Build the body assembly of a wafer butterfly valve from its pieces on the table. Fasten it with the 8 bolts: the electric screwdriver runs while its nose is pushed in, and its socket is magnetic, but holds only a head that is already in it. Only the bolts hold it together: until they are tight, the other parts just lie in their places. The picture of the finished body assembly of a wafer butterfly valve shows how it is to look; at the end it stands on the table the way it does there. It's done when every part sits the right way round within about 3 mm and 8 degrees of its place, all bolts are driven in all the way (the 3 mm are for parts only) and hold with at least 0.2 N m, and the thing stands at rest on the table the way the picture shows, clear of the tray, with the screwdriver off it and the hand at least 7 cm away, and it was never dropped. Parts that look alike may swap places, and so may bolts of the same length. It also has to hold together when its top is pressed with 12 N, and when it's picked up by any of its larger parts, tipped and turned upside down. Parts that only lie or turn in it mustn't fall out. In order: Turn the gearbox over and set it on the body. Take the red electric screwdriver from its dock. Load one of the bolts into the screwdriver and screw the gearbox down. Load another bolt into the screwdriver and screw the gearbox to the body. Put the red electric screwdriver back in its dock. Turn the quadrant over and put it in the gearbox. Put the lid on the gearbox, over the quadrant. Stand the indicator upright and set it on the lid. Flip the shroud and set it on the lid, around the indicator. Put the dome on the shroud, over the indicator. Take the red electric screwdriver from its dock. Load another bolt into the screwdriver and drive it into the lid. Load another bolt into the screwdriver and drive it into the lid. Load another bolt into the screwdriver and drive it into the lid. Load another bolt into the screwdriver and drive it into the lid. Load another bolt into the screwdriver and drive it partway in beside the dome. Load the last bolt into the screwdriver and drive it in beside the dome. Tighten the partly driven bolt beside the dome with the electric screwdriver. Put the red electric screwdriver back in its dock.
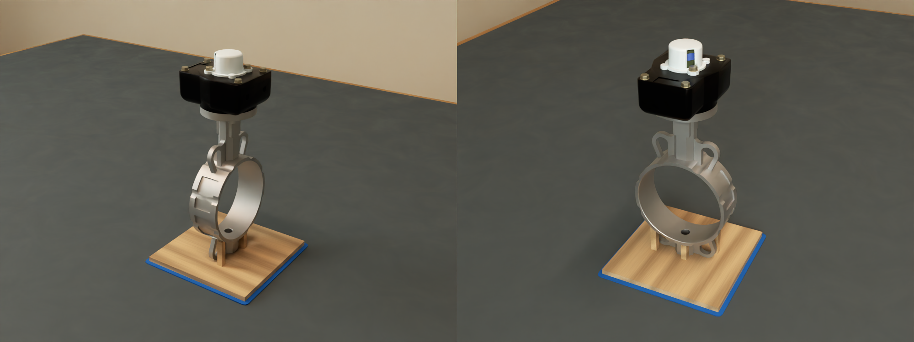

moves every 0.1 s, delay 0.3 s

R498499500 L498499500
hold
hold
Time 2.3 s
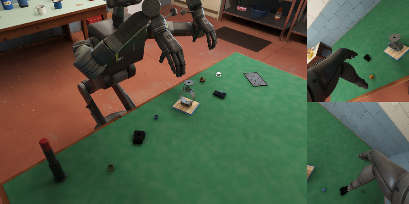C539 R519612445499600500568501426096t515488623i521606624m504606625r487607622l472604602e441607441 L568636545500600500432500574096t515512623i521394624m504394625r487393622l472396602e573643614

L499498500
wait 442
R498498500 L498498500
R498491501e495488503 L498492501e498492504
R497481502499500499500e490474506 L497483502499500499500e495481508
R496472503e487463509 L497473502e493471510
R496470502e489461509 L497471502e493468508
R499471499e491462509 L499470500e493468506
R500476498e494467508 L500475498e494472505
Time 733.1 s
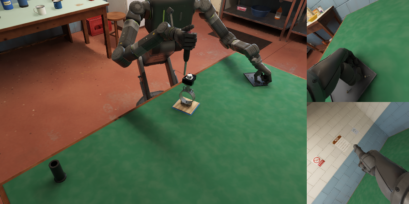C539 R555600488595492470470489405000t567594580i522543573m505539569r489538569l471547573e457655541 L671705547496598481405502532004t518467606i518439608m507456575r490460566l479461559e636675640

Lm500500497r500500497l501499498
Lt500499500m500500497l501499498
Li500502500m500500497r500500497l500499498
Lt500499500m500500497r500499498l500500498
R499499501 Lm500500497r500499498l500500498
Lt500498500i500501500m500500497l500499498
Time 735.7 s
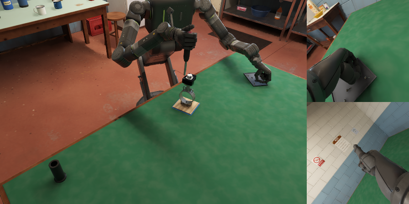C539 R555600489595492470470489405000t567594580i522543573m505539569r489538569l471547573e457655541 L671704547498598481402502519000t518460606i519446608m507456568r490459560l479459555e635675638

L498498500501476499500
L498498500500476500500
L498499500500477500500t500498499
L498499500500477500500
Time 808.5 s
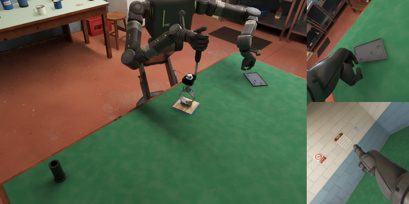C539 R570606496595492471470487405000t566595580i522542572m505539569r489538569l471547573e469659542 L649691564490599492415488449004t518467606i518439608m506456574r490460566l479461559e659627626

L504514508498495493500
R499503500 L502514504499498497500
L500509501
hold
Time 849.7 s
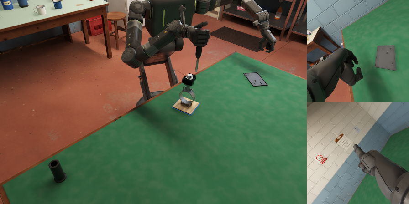C539 R570600496595492471470487405000t566595580i522541571m505537568r489536567l471547573e471656540 L682672591488598486432502573004t518467607i518439607m506457574r490460566l479461559e650611690

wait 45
L495498498500497500500
L491497495500493500500
L486502491500487500500
L482509488500480500500
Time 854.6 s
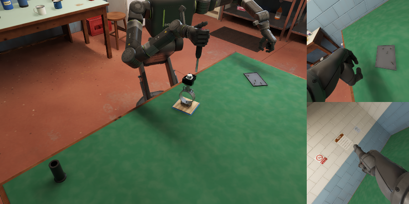C539 R570600497595492471470487405000t566595580i522541571m505537568r489536567l471547573e471656540 L683672591488598486432502573004t518467607i518439607m506457574r490460566l479461559e650610690

L480514487500475500500
L480514486500472500500
L481514487500471500500
L481513487500470500500
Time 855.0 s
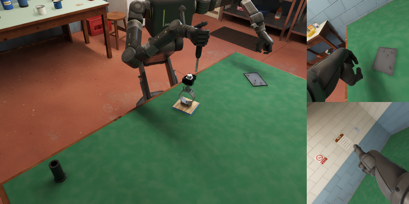C539 R570600497595492471470487405000t566595580i522541571m505537568r489536567l471547573e471656540 L677674587491598484418502557004t518467607i518439607m506457574r490460566l479461559e651611687

L481513488500470500500
L481513488500470500500
L481513488500470500500
L481513488500470500500
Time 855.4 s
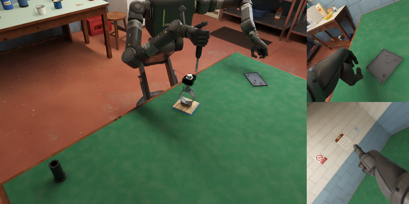C539 R570600496595492471470487405000t566595580i522541571m505537568r489536567l471547573e471656540 L670680582498598481402502520004t518467607i518439607m506457574r490460566l479461559e657614674

L481513488500470500500e503512444
L481514488501471500500
L482514488501474500500
L482516490500477500500
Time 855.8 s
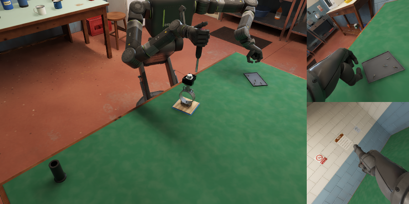C539 R570600496595492471470487405000t566595580i522541571m505537568r489536567l471547573e471656540 L663686576506598481402502478004t518467607i518439607m506457574r490460566l479461559e662619654

L486516492500481500500
L489516494500486500500
L493515496500492500500
L496513498
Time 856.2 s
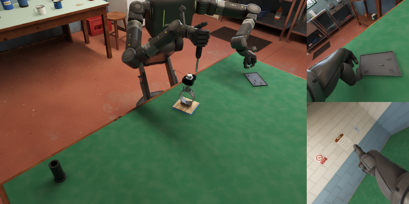C539 R570600496595492471470487405000t566595580i522541571m505537568r489536567l471547573e471656540 L657693572512598485416502446004t518467607i518439607m506457574r490460566l479461559e661624634

L499508500
L499502501500500500500
L499499501
hold
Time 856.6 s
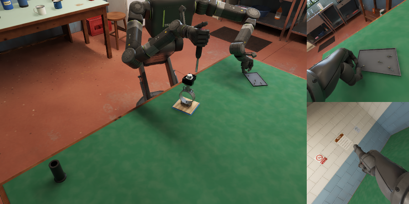C539 R570600496595492471470487405000t566595580i522541571m505537568r489536567l471547573e471656540 L655698570514598486422502437004t518467607i518439607m506457574r490460566l479461559e659629627

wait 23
L500500500500501500500t500501500i500499501
L504504497499504501500
L507509495498506502500i500499500
L506509496498505502500
L503507498499503501500
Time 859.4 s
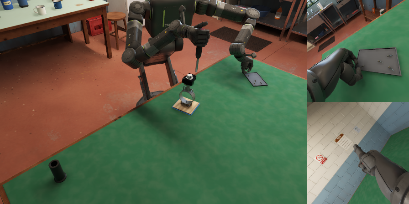C539 R570600496595492471470487405000t566595580i522541571m505537568r489536567l471547573e471656540 L655699570513598486422502438004t518467607i518439608m506457574r490460566l479461559e659629627

L500504500
L499502500t500498500i500503500
L501501502t500497499i500502499m500500499r500500499
L503500503m500500497r500500498l500500498
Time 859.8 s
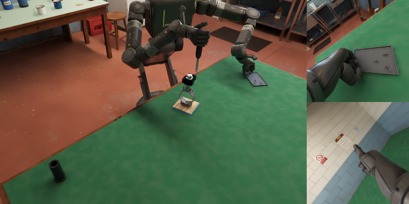C539 R570600496595492471470487405000t566595580i522541571m505537568r489536567l471547573e471656540 L657703568510598484418499443005t518468607i518438608m506456574r490460566l479461559e659630629

L505499504t500498499i500501499r500500497
L504499504m500500497r500500497l500500498
L504499504m500500497l500499498
L503499504r500499498
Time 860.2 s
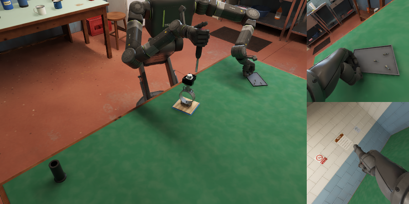C539 R570600496595492471470487405000t566595580i522541571m505537568r489536567l471547573e471656540 L658704569510598484418499443002t518465606i518440607m507456573r490460565l479461559e659630629

L504499504
L503500503l500500499
L502500502m500500501r500500501l500500501
L499497502t500502501i500499501m500500502r500500502l500500502
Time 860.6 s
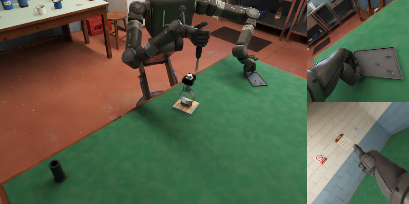C539 R570600496595492471470487405000t566595580i522541571m505537568r489536567l471547573e471656540 L660705570510598484418499443001t518464605i518441607m507456570r490460562l479460556e660630631

L497491502500500499500r500501503e501494500
L495485503501500498500t500502501m500500502r500500502l500500502
L494484505m500500504r500500502
L493488506501500498500
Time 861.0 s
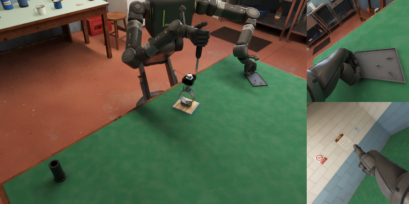C539 R570600496595492471470487405000t566595580i522541571m505537568r489536567l471547573e471656540 L661705571510598484418499443001t518464606i518441607m507456570r491460563l479460557e660629632

Ll500501501
hold
L499498500
hold
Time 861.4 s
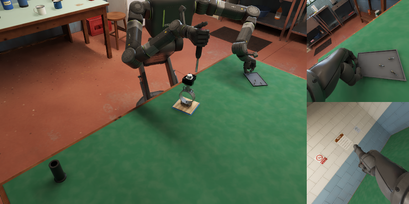C539 R570600496595492471470487405000t566595580i522541571m505537568r489536567l471547573e471656540 L659700572512598485418501443003t518466606i518440608m507457574r491460565l478460558e660627633

hold
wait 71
L499493501
L499484501
L501476502500504500500
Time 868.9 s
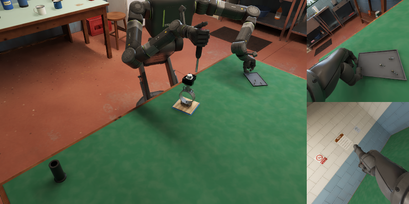C539 R570600496595492471470487405000t566595580i522541571m505537568r489536567l471547573e471656540 L659699573513598485418502443003t518467607i518440608m507457575r491460565l478461559e660627632

L504473505501511500500
L509474508501519500500
L513477510500524500500
L514480512499527500500
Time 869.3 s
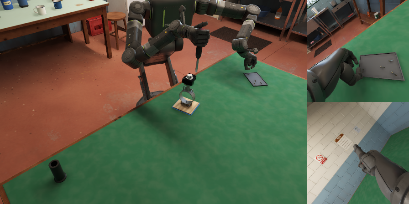C539 R570600496595492471470487405000t566595580i522541571m505537568r489536567l471547573e471656540 L659693573512598485416502446003t518467607i518440608m507457575r491460565l478461559e661625634

L514483512499529500500
L514485512500529499500
L515486511500529499500
L515487512500529500500
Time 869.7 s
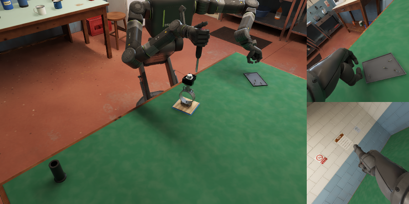C539 R570600496595492471470487405000t566595580i522541571m505537568r489536567l471547573e471656540 L665685577506598482403502478003t518467607i518440608m507457575r491460565l478461559e662620649

L515488513500529501500
L515489513500529500500
L516488512499528500500e484495537
Re500499499 L516488512499527500500
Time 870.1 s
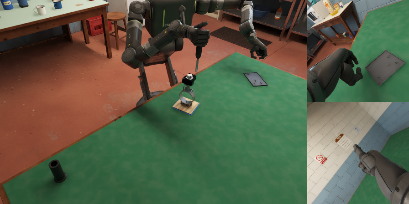C539 R570600496595492471470487405000t566595580i522541571m505537568r489536567l471547573e471656540 L670680581500598481401502513003t518467607i518440608m507457575r491460565l478461559e659615669

L515489511499524500500e488497523
L514489510499520500500
L512492510500517500500
L510492508500513500500
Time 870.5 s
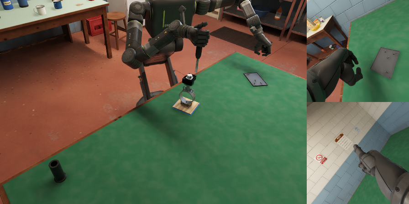C539 R570600496595492471470487405000t566595580i522541571m505537568r489536567l471547573e471657539 L677676586491598483416502554003t518467607i518440608m507457575r491460565l478461559e653612684

L507494506500509500500
L504496504500505500500
L502497502500503499500
hold
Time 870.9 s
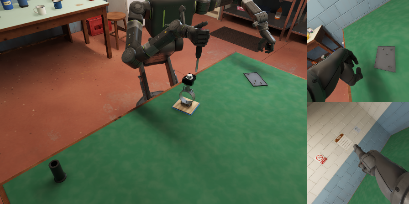C539 R570600497595492471470487405000t566595580i522541571m505537568r489536567l471547573e471656540 L682673590488598485430502571003t518467607i518440608m507457575r491460565l478461559e650611689

L499499500500500500500
hold
hold
hold
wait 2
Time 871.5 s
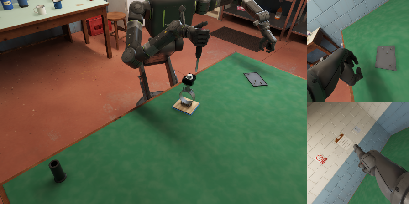C539 R570600496595492471470487405000t566595580i522541571m505537568r489536567l471547573e471656540 L683672591487598485432502573003t518467607i518440608m507457575r491460565l478461559e650611690

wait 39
L499498501501501499500
L498496501503504498500
L497498500507509497500
L497506499511515494500
L497514498515520493500
L496517498517524492500
L496517499517526492500
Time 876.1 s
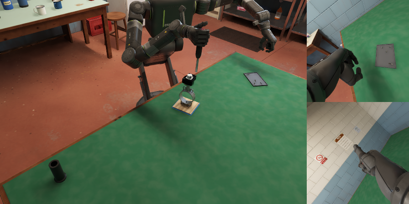C539 R570600497595492471470487405000t566595580i522541571m505537568r489536567l471547573e471656540 L683672591489599491437500577003t518467607i518440608m507457575r491460565l478461559e650610689

L495516499517527493500
L495515499517528494500
L495513499517528495500
L495512499516529495500
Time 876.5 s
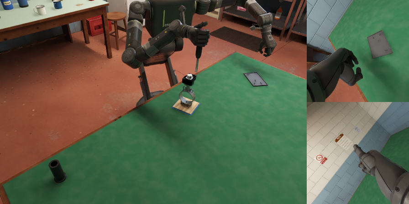C539 R570600496595492471470487405000t566595580i522541571m505537568r489536567l471547573e471656540 L682679591500599515463486592003t518467607i518440608m507457575r491460565l478461559e655612681

L495511498515530496500
L495509498514530497500
L494508497514531499500
L494507497514531500500
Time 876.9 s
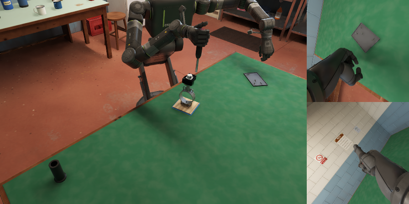C539 R570600496595492471470487405000t566595580i522541571m505537568r489536567l471547573e471656540 L681684591517592535499465594003t518467607i518440608m507457575r491460565l478461559e658614671

L494506496514531500500
L493505495513531501500e503504475
L493505494512531502500
L493504494512532504500
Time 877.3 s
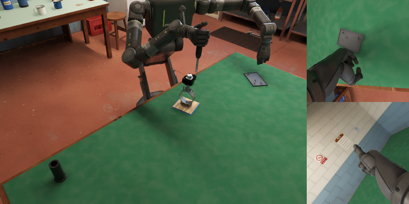C539 R570600496595492471470487405000t566595580i522541571m505537568r489536567l471547573e471656540 L680688590535584541536447577003t518467607i518440608m507457575r491460565l478461559e661617662

L492504494512531505500
L491502492512531505500
L491501491511531506500e500503475
L490501491511531507500
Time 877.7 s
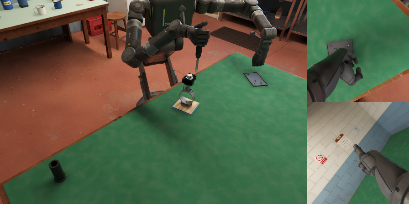C539 R570600496595492471470487405000t566595580i522541571m505537568r489536567l471547573e470656541 L678691588550579536565438544003t518467607i518440608m507457575r491460565l478461559e662620652

L490501491510530508500
L488501491510530509500
L488501491510529510500
L487500490510529511500
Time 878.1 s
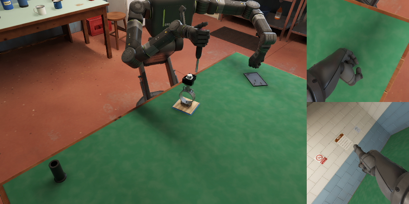C539 R570600496595492471470487405000t566595580i522541571m505537568r489536567l471547573e470656540 L676692584556578526580440507003t518467607i518440608m507457575r491460565l478461559e662622642

L486500490510529512500
L485499490510529512500e495501476
L485499491510528513500
L484498491509527514500
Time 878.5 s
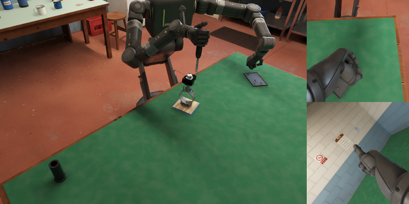C539 R570600496595492471470487405000t566595580i522541571m505537568r489536567l471547573e471656540 L671693579553584513580455460003t518467607i518440608m507457575r491460565l478461559e661624633

L483498491509526515500
L483498491509525514500
L483499491509523514500e492498477
L484501493507520513500e492494478
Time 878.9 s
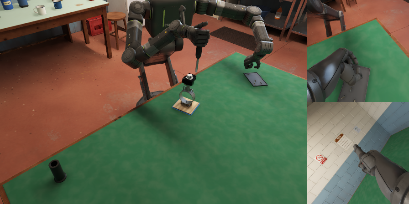C539 R570600496595492471470487405000t566595580i522541571m505537568r489536567l471547573e471656540 L664694575540592506563477426003t518467607i518440608m507457575r491460565l478461559e659625624

L488505495505515510500e493493482
L492510497504509506500
L496513500502504503500
L498511500
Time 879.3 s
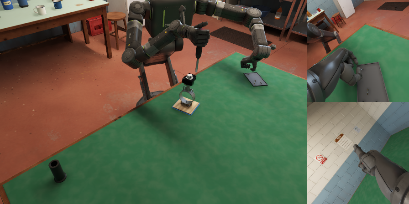C539 R570600496595492471470487405000t566595580i522541571m505537568r489536567l471547573e471656540 L658694571525597506541495409003t518467607i518440608m507457575r491460565l478461559e656624615

hold
hold
L499498501
hold
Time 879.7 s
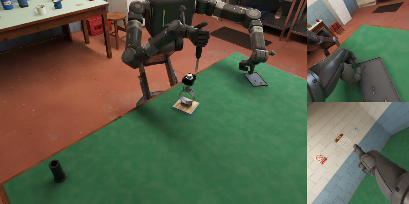C539 R570600496595492471470487405000t566595580i522541571m505537568r489536567l471547573e471656540 L655699570517598508530503405003t518467607i518440608m507457575r491460565l478461559e654625611

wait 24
Lt500501500i500499500
L502501501501502500500
L505503502502505500500
L507506503502506500500
L507509502502506500500
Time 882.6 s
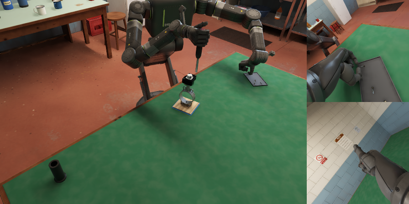C539 R570600496595492471470487405000t566595580i522541571m505537568r489536567l471547573e471656540 L655700570517598508530502405004t518467606i518440608m507457575r491460565l478461559e654625612

L504508501502504500500
L501506501501502500500
L500503501e499499497
L499502501t500499500i500501500
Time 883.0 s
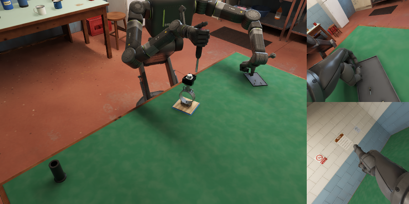C539 R570600496595492471470487405000t566595580i522541571m505537568r489536567l471547573e471656540 L658702571517598509524505403005t518467606i518439608m507457575r491460565l478461559e653627610

L499500498t500498499m500500499
L499499495i500502499m500500497r499500498l501500498
L500498494t500498499r499500497
L500499494m500500497r500500497l501500497
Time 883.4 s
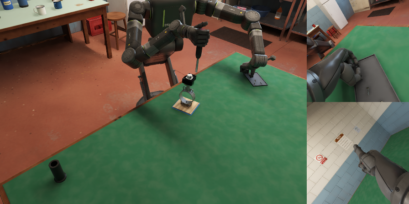C539 R570600496595492471470487405000t566595580i522541571m505537568r489536567l471547573e471656540 L659705571518598510522506403004t518467606i518439608m507457575r491460565l478461559e653627609

L500499495m500500497r500499498l500499498
L500499496r500499498
L500499497l500499499
L500499498i500501500m500500499
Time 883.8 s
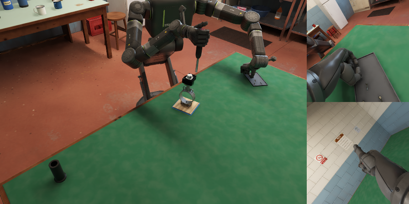C539 R570600496595492471470487405000t566595580i522541571m505537568r489536567l471547573e471656540 L659705569517598510522506403001t518465605i518441607m507456572r490460563l479461557e651627607

L499499498m499500500r500500501
Lt500501501i500499501m500500502r500500502l500500502
L498495501499502500500t500502501m500500502r500501504l501502503
L498490502499504500500i500498501m500500502
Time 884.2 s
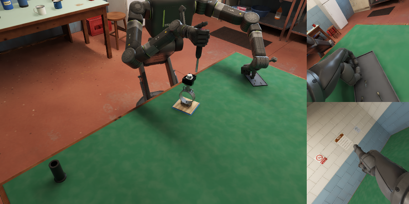C539 R570600496595492471470487405000t566595580i522541571m505537568r489536567l471547573e471656540 L660705567517598510522506403001t518465605i518441607m507456569r490459561l479460555e650628605

L496487502498507499500m500500502r500500502l500501502
L494488502498510499500m500500503r500500501
L493490502498510500500m500500503r500500501
L493492502499508500500
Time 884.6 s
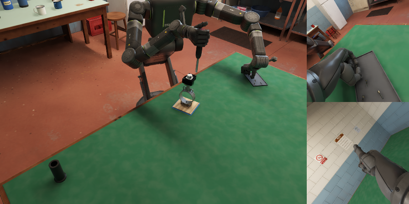C539 R570600496595492471470487405000t566595580i522541571m505537568r489536567l471547573e471656540 L659704567517598509520505402002t518466606i518440608m507457571r490460564l479461558e651627606

L495494501499505500500
hold
L499498501
hold
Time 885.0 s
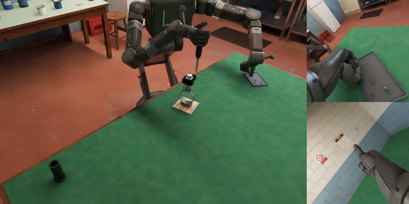C539 R570600496595492471470487405000t566595580i522541571m505537568r489536567l471547573e471656540 L657700567519598504507503400003t517467606i519439608m506457574r490460566l478461559e653624609

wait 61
L500497502499496496500
L502494504498491490500
L503490506496483483500
L503487507494477478500e502494503
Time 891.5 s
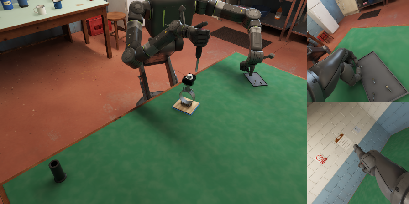C539 R570600496595492471470487405000t566595580i522541571m505537568r489536567l471547573e471656540 L657700567519598503505502400004t517467606i519439608m506457574r490460566l478461559e653624610

L503484509492472474500
L503482510491469471500e502486502
L502482512490468470500
L500482512489467470500
